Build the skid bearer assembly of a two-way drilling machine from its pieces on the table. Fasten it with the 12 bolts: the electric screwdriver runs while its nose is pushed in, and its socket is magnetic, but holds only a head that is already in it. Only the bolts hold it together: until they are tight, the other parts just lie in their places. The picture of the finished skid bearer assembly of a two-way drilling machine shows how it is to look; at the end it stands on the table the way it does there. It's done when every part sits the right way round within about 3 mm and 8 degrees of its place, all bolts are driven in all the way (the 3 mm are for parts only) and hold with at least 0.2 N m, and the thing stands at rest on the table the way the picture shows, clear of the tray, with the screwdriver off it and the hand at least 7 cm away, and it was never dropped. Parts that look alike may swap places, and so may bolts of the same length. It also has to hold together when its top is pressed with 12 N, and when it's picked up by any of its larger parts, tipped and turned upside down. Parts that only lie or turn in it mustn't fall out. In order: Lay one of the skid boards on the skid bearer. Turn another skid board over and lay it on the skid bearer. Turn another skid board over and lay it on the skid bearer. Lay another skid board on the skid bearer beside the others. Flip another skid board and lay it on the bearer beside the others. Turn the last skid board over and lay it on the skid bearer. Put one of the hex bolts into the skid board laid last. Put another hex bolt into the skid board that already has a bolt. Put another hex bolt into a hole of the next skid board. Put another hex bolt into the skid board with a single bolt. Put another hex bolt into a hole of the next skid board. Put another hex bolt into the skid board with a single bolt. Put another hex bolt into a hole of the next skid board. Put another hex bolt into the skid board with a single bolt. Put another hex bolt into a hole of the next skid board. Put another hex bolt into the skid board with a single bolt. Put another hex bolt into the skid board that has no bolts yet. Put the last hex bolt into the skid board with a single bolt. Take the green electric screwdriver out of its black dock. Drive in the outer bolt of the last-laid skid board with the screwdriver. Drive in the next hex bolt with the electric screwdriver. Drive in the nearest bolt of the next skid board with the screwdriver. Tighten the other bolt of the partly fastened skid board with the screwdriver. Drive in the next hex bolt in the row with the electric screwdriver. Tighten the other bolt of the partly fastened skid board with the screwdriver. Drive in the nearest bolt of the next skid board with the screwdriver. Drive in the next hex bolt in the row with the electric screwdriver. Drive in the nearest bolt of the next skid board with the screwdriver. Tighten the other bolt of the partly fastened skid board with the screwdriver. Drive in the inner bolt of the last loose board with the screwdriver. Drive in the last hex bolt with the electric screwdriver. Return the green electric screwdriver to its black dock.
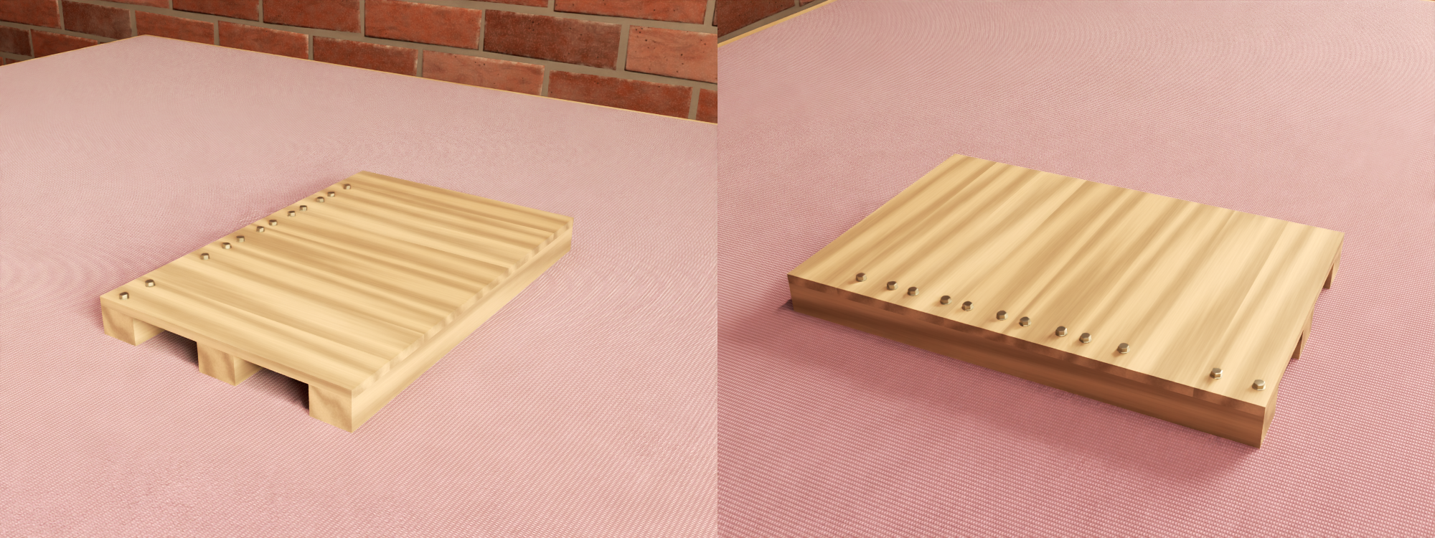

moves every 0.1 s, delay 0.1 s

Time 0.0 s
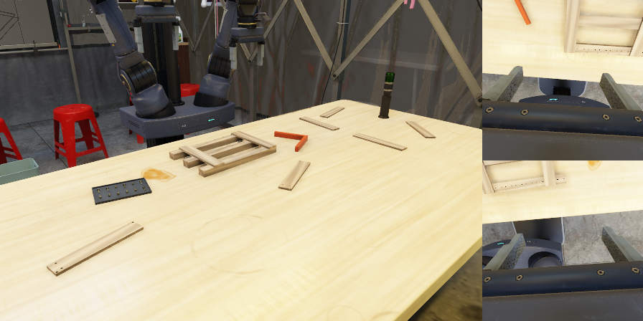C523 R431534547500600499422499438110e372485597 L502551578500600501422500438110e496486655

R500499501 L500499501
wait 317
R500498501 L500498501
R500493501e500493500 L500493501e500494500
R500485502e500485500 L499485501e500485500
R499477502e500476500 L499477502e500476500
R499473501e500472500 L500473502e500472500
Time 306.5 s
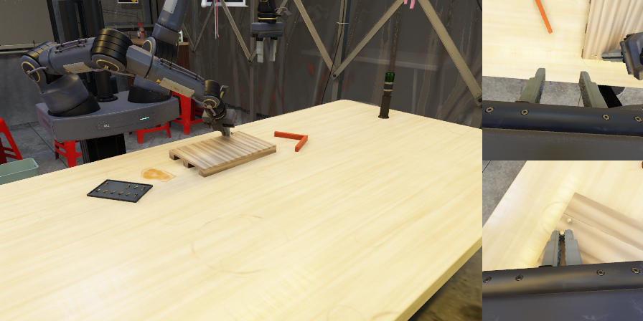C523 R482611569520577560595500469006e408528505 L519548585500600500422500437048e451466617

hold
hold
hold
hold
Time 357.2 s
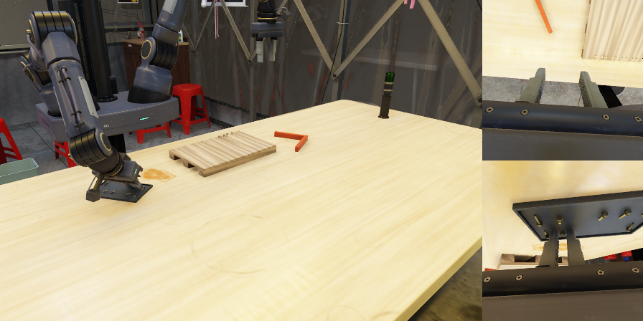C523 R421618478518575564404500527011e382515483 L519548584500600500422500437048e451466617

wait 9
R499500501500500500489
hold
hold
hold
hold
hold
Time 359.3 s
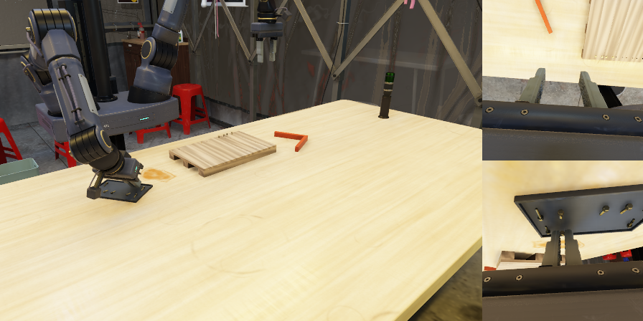C523 R422616478518575564403502526006e382514484 L519548584500600500422500437048e451466617

R524486518488491490500
R532487525484488486500
R538488529482486484500
R543488530481485483500
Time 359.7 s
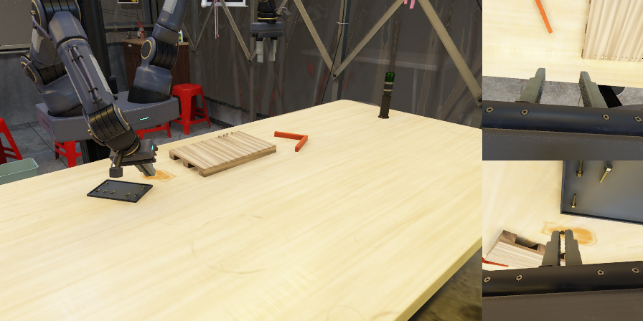C523 R433611486523582552403521509006e383504490 L519548585500600500422500437048e451466617

R544488529481486484500
R542488529482486486500e512484526
R541488531482486487500
R538489534482487488500
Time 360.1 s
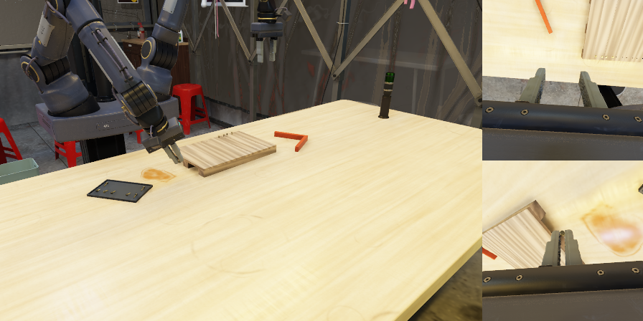C523 R452606499532588535410540481006e387495500 L519548585500600500422500437048e451466617

R534490538482487488500
R527493541482486489500
R519497543482487491500
R511501547481487492500
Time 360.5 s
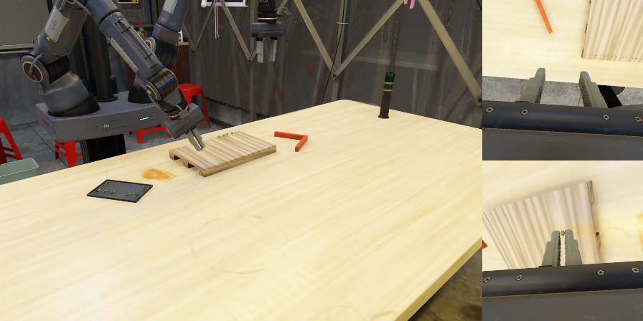C523 R466603515541589519424545453006e392490513 L519548585500600500422500437048e451466617

R506503550480487492500
R503502551479486492500
R502502552478485493500
R502503553476485494500
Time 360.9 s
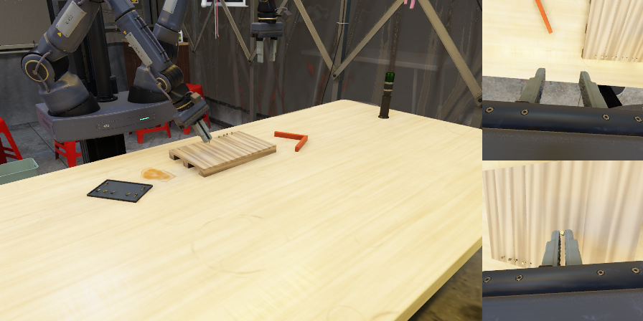C523 R469604536549587501440534427006e398486532 L519548585500600500422500437048e451466617

R503504552475485495500
R504504546476486495500
R505503537480488495500
R504505528485491496500
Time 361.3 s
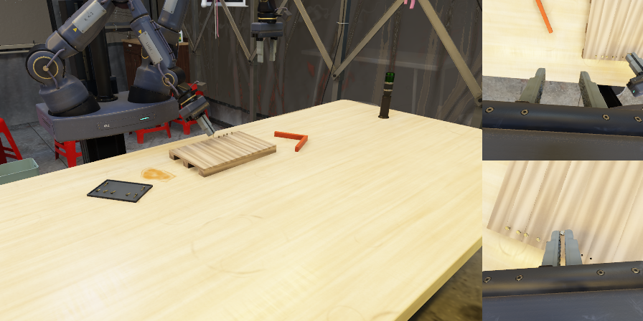C523 R471606556556581484460509409006e400490572 L519548585500600500422500437048e451466617

R501506518491495498500
R499506509496498499500
R499504503
hold
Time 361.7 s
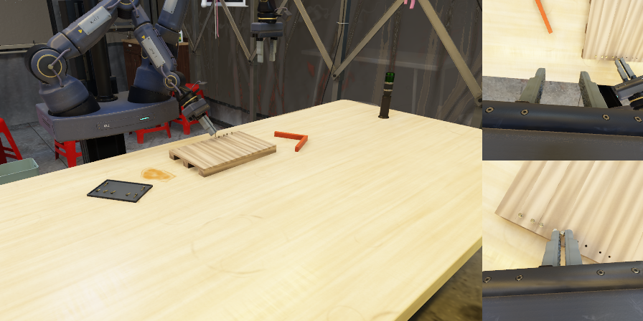C523 R472609562559577478466500406006e396498591 L519548585500600500422500437048e451466617

hold
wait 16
R499501500
R499502499
R499502499
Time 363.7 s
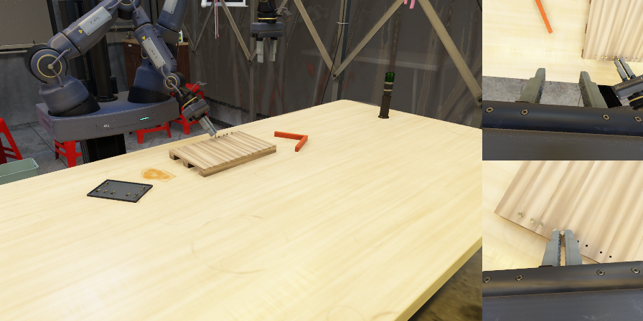C523 R472609562559578478466500406006e397498591 L519548585500600500422500437048e451466617

R499502499
R499502499
R499502499
hold
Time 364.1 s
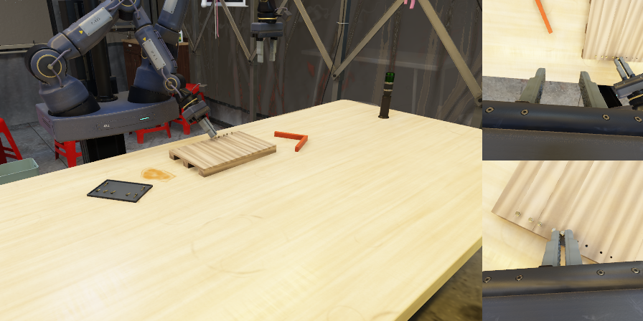C523 R472610562559578478466500406006e398499591 L519548585500600500422500437048e451466617

hold
hold
hold
hold
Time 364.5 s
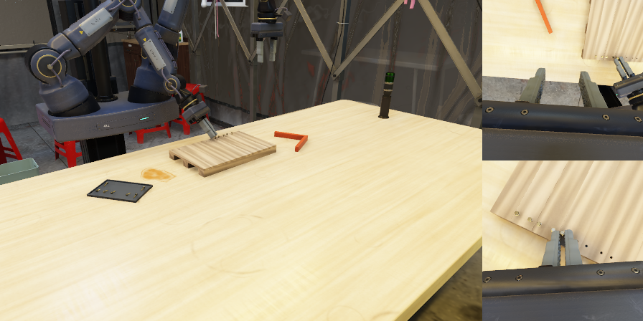C523 R472611562559578478466500406006e398499591 L519548585500600500422500437048e451466617

hold
hold
R499500500499500499500
hold
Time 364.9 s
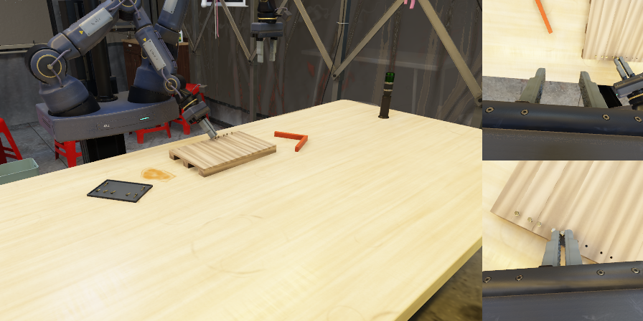C523 R472611562559578478466500406006e398499590 L519548585500600500422500437048e451466617

hold
hold
hold
hold
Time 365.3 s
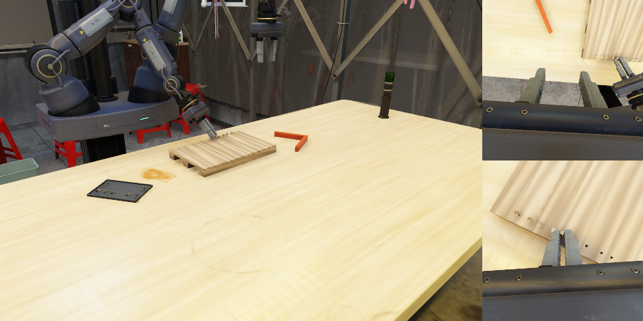C523 R472611562560577478466500406006e398500591 L519548585500600500422500437048e451466617

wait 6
R499499500500500500514
R498499500500500500505
hold
hold
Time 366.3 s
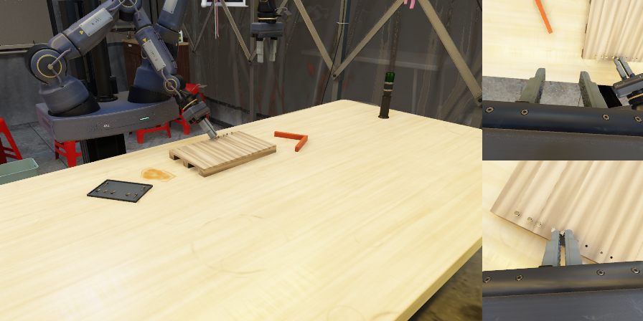C523 R472611562560577478466500406006e398500591 L519548585500600500422500437048e451466617

hold
R499498500
R499496500
R498493499501501500500
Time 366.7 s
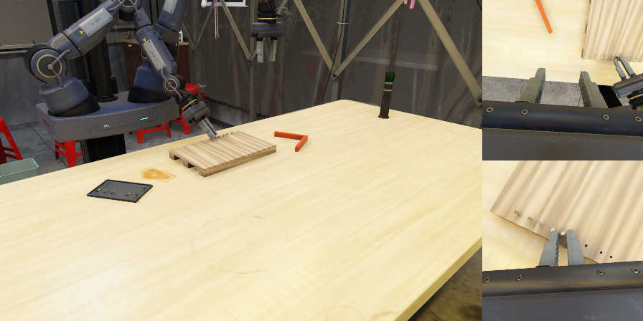C523 R472611562560577478466500406011e398499591 L519548585500600500422500437048e451466617

R497490496502502500500
R494487489506506499500
R490486482510511499500
R484489471514516498500
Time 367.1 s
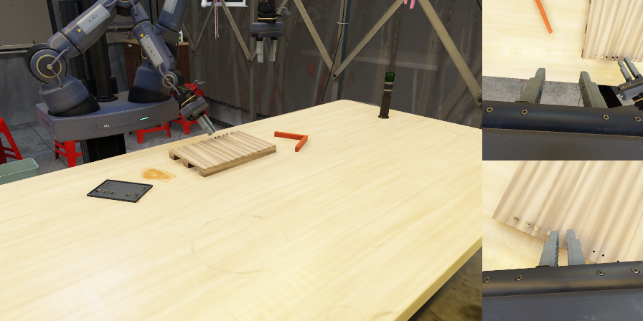C523 R470606559559578479460505409011e397495588 L519548585500600500422500437048e451466617

R480494462516519497500
R478497455518521496500
R477498454519521497500
R477499454519520498500
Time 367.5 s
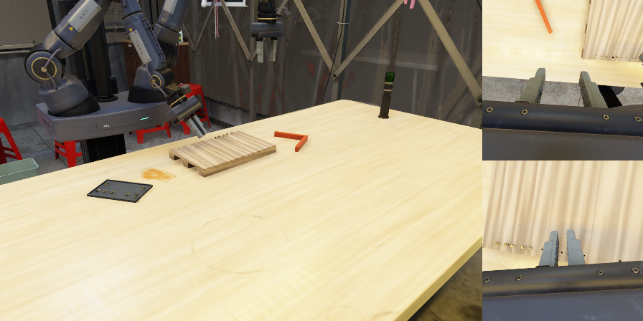C523 R462604542557580482437528427011e398486564 L519548585500600500422500437048e451466617

R476501455519518499500
R475502454519518499500
R474501453518517500500
R474500454518515501500
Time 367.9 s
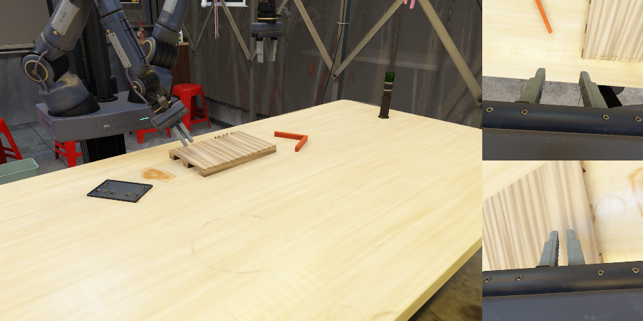C523 R452604523554583489422545457011e393483529 L519548585500600500422500437048e451466617

R475500456518514502500
R475500454518514503500
R476499454518513504500
R476498456518511505500
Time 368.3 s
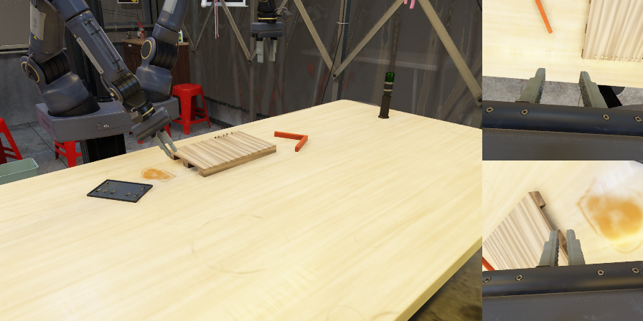C523 R442604504550586500414550486011e377485503 L519548585500600500422500437048e451466617

R475499456519511507500
R475499457521510508500
R476499458521509509500
R475500458522507510500
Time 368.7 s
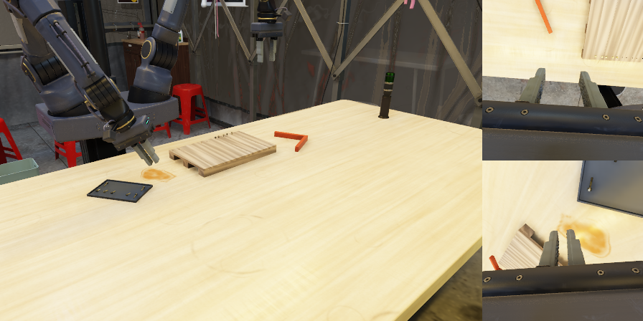C523 R432604486543589518410541513011e364488492 L519548585500600500422500437048e451466617

R475502460524505512500
R476505464525503512500
R478509469525502512500
R482512475521501510500
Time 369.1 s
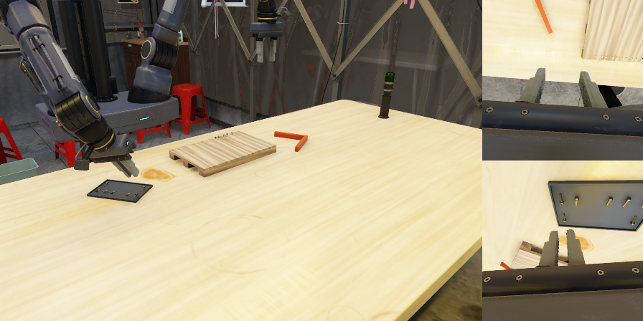C523 R422606469530584545406518530011e364499483 L519548584500600500422500437048e451466617

R487515483516500508500
R492513491510499505500
R495509497505500503500
R498504500502500501500
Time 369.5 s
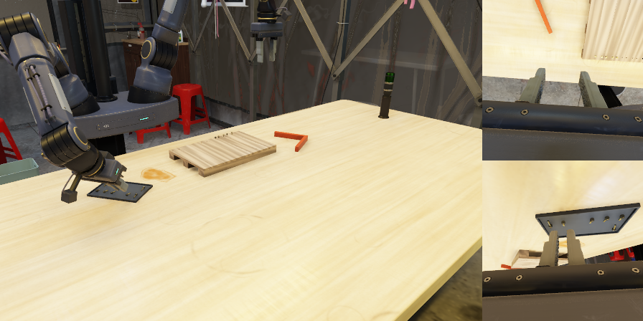C523 R417611462522575562405501532011e367517475 L519548584500600500422500437048e451466617

hold
hold
hold
hold
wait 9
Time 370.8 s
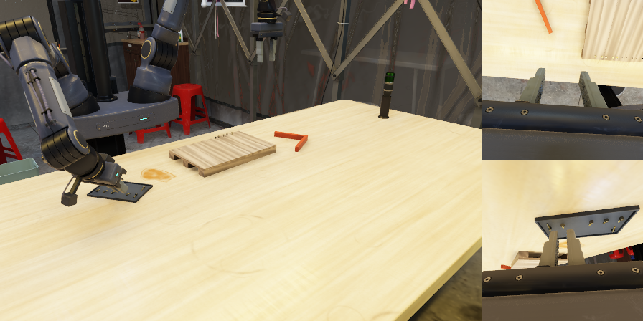C523 R417612462522575563405500532011e368519475 L519548584500600500422500437048e451466617

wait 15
R499500501
R500503503
R501507507
R503511511
R503512513
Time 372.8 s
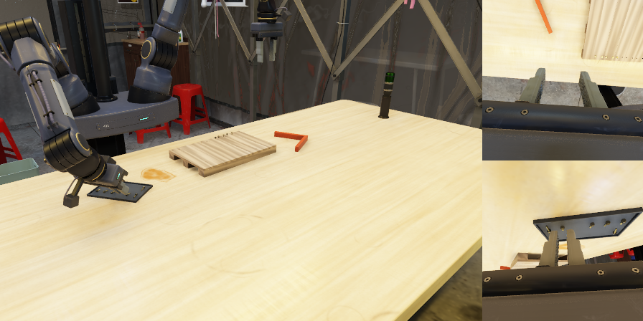C523 R417614464522575563405500532011e368519475 L519548584500600500422500437048e451466617

R502509510
R501505506
hold
hold
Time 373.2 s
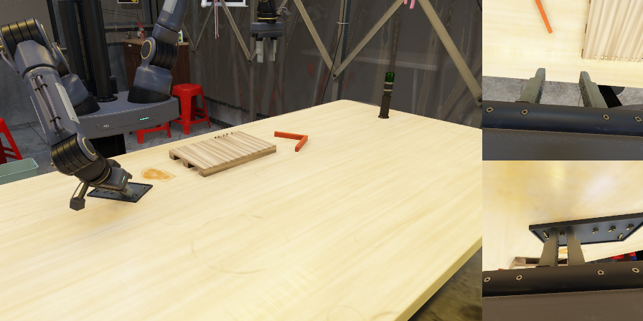C523 R418618467522575563405500532011e369520475 L519548584500600500422500437048e451466617

R500501501
hold
hold
hold
R500501501500500500500
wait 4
R500500502
hold
R499500502
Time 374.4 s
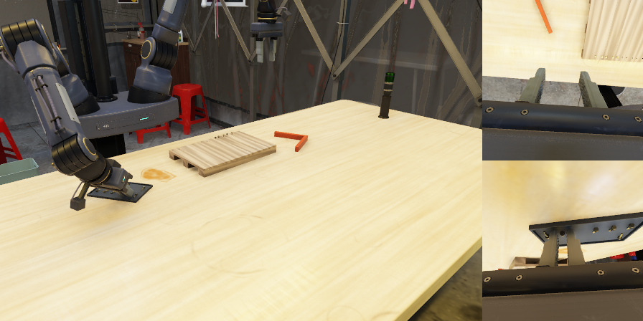C523 R418618467521574563405500532011e369520475 L519548584500600500422500437048e451466617

hold
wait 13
R499501500500500500489
hold
hold
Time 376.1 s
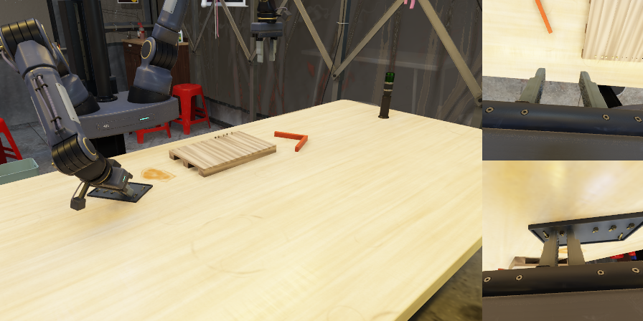C523 R418618468522574563405500532011e369520475 L519548585500600500422500437048e451466617

hold
hold
hold
R499500501
R500498501
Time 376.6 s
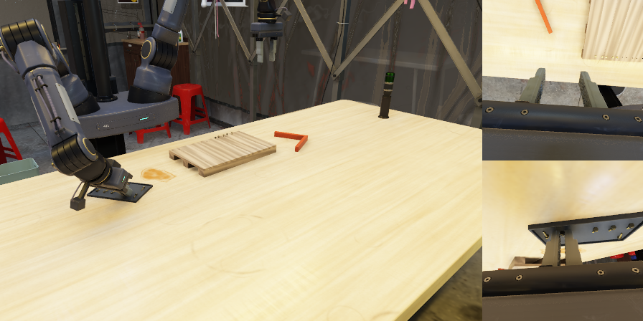C523 R418618467522574563405500532006e369520475 L519548584500600500422500437048e451466617

R500495501499500500500
R501490502498500499500
R503483506494500497500
R506477510489500494500
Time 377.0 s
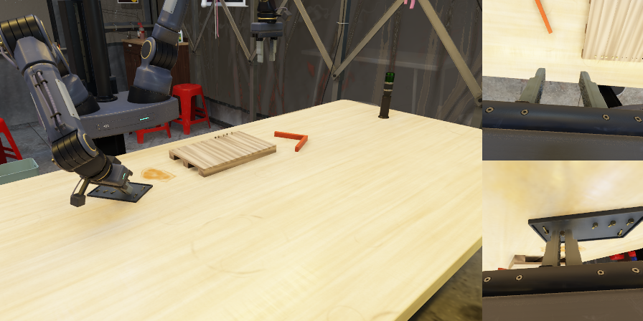C523 R419615468522575562405501532006e369518475 L519548584500600500422500437048e451466617

R510473516483499491500
R514474521478498489500
R518477528474497487500
R521483534473496487500
